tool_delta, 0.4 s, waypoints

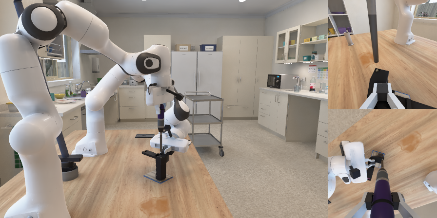R -13 180 1043, 1 100 -1, -46 0 -89, 30. L -1 389 1094, -44 26 -86, -89 0 46, 0. Camera 524, 0 16 99, 100 0 0

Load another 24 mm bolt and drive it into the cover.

R500500499500500500491 L525500464501492492504
